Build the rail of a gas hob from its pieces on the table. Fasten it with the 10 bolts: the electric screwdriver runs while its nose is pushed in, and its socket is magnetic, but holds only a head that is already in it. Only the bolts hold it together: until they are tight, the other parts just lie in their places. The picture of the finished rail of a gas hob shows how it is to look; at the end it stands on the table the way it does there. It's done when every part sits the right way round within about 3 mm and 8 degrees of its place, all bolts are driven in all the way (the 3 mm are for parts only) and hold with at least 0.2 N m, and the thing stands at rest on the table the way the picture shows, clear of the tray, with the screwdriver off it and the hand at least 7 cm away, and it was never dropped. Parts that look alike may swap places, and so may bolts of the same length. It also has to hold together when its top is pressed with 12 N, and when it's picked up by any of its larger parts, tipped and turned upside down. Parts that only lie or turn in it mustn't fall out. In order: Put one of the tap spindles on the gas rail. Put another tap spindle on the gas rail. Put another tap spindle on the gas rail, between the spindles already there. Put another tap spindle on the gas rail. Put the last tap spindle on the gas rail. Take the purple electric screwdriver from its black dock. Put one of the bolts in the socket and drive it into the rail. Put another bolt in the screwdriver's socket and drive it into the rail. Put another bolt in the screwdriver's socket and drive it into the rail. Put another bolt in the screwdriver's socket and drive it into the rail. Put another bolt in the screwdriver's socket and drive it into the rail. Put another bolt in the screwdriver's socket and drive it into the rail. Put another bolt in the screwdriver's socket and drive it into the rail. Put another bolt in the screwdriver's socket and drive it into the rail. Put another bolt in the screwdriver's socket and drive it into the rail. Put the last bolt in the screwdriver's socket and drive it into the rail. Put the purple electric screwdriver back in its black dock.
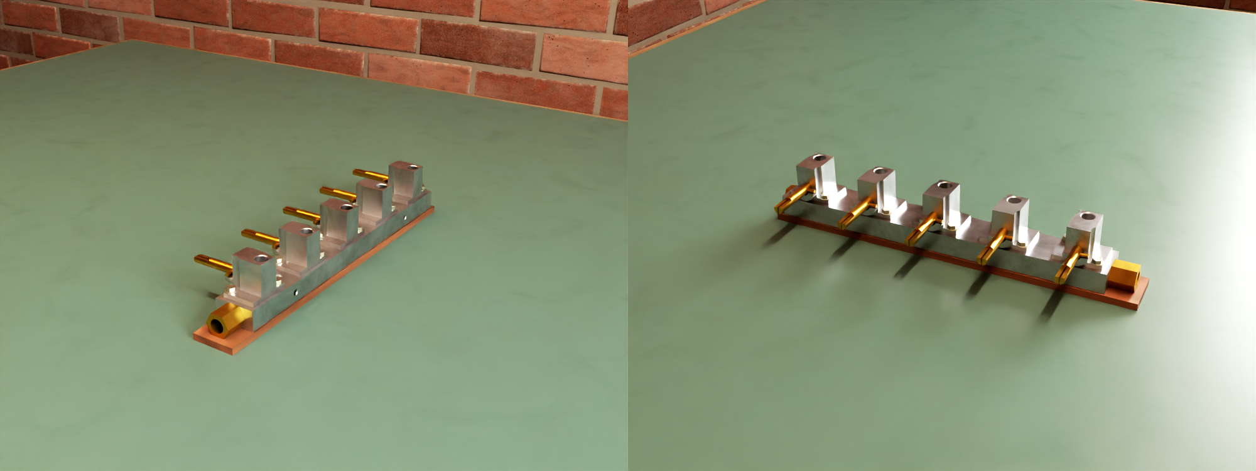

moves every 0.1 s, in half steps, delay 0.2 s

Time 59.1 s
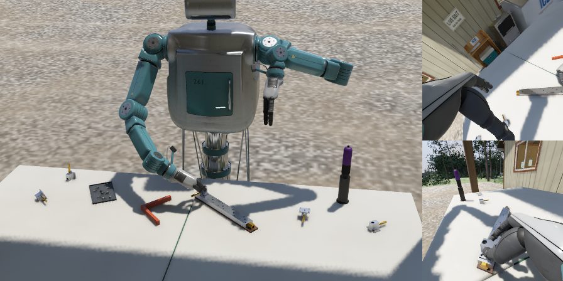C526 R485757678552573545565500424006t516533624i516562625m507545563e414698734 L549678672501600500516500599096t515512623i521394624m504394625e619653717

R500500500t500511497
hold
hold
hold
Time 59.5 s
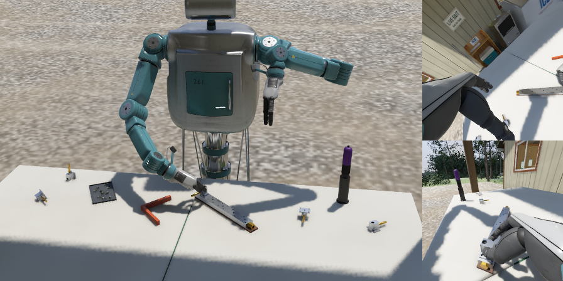C526 R485757678552573545566500424006t516533624i516562625m507545563e415698734 L549678672501600500516500599096t515512623i521394624m504394625e619653717

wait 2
Rt500509497i501490497
Rt500504499i500496499
Rt500499500i500501500
hold
Rt500498500i500502500
R496496498t500498500i500502500
R492492495t500496500i500504500
R481494483t500494500i500505500m500499505
R468502473m500499506
R465510472t500496500m500500507
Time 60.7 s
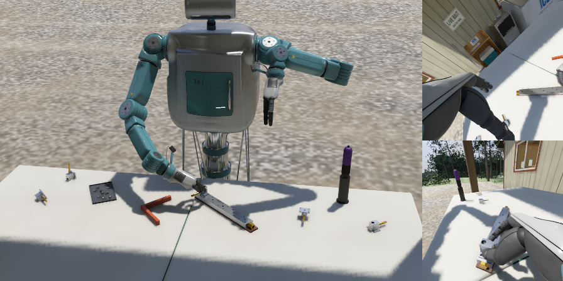C526 R484756677552573545566500424011t516529624i516566625m507545563e414698733 L549678672501600500516500599096t515512623i521394624m504394625e619653717

R471516475m500500506
R481512483m500500505
hold
hold
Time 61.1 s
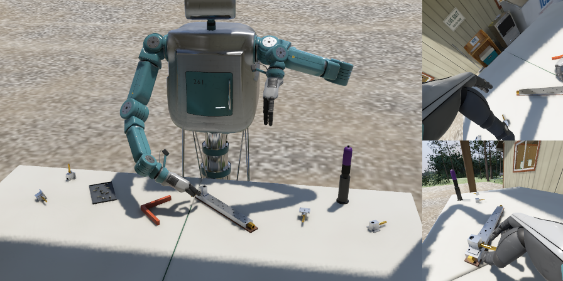C526 R477758672552573545565500424018t515524624i516570625m507544571e417696729 L549678672501600500516500599096t515512623i521394624m504394625e619653717

Rm500500501
R500502500
hold
hold
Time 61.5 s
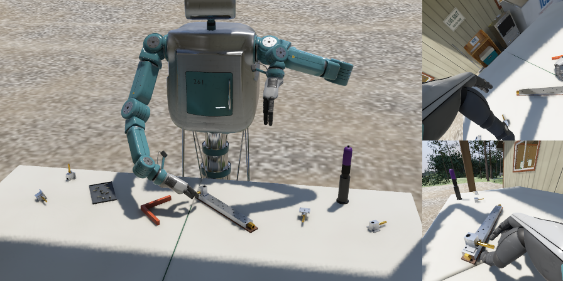C526 R476759671552573545566500424018t515524624i516570625m507544574e418695728 L549678672501600500516500599096t515512623i521394624m504394625e619653717

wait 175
Li498500500m500512501
Li496500500m500543488
Li495500500m501558464
Lm502543455
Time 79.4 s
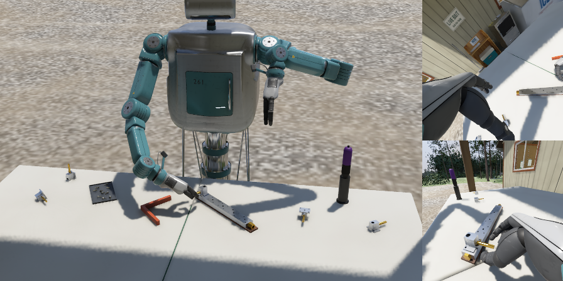C526 R476759671552573545566500424018t515523624i516570625m507544574e418695728 L549678672501600500516500599096t515512623i520394624m504402626e619653717

Li498500500m502519466
hold
Lm500502493
Lm500501495
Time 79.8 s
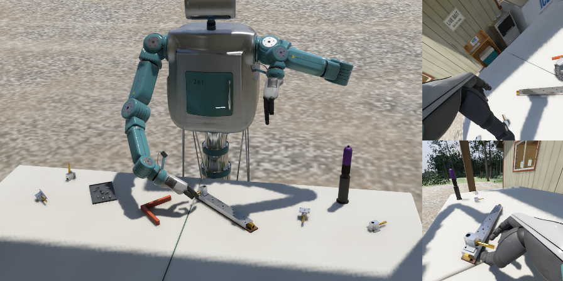C526 R476759671552573545566500424018t515523624i516570625m507544574e418695728 L549678672501600500516500599072t515512623i516395624m506455580e619653717

hold
hold
hold
hold
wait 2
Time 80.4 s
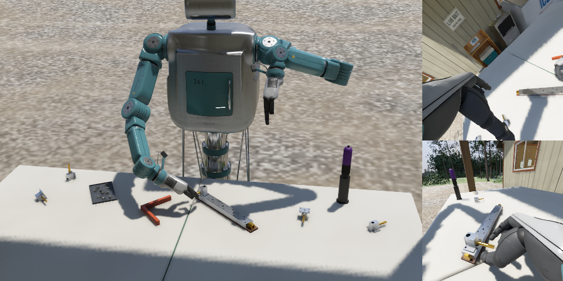C526 R476759671552573545566500424018t515523624i516570625m507544574e418695728 L549678672501600500516500599072t515512623i516394624m506457574e619653717

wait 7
Lt500499500i500501500
R500492500 L503510498501494502500t500496501i500504501
R499482498 L511524496500488504500t500487503i500513503m500500498
R496466498 L520546491500476507500t500496501i500503501m500499500
R493450500498504501500 L527566487499464510500t500498500i500503500m500500501
R474448504495510508500 L534580480497454511500t500501500i499500500m500500501
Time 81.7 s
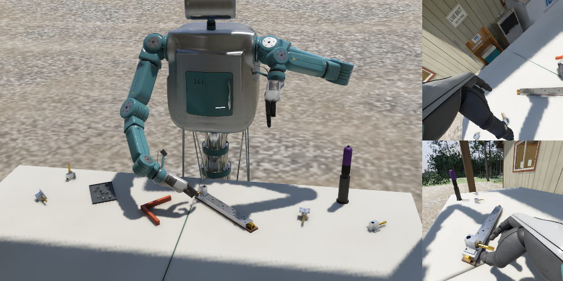C526 R476756671552573545565500424018t515523624i516570625m507544574e417695729 L550682672498600501510500600060t515505625i516403626m506457573e620653719

R452454510490516515500 L540586477496452514500t500490502i500511502m500500498
R431462513484524521500e400472552 L541588476495452515500t500479502i500521502m500500497
R413468514480530526500 L541588478492450514500t500472501i501527500m500500497
R407474515481532527500 L542588480491450512500t501477499i502522498m500500497
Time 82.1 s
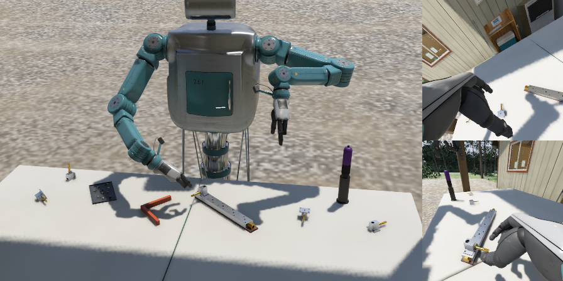C526 R469746671549580536558501419018t515523624i516570625m507544574e403693735 L558699667489599497477500597053t515500626i515408627m506456573e623656725

R407478520481532527500 L542588480489452513500t500512498i500488498m500500503
R407478520480532528500 L542588477488452514500t500510498i499487499m500500502
R404478519478534529500 L541588478488452514500t499497498i498499499m500500503
R405480516480534528500i499500500 L536590479485452514500t499492499i499508499
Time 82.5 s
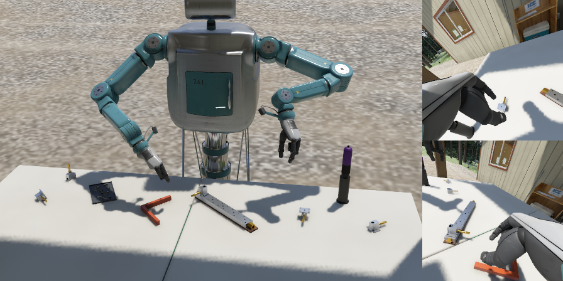C526 R448741674537592512537498407018t515523624i516570625m507544574e383685748 L566718662482597485443502582031t516486626i516422627m506457572e623662728

R406480514480532528500 L533592478482454513500t500500499i500500499e475556501
R408480513480532528500 L532592476480454514500
R412480512481530527500 L534588475480454514500t500505500
R434486511487524521500 L536584481479456512500i500499500
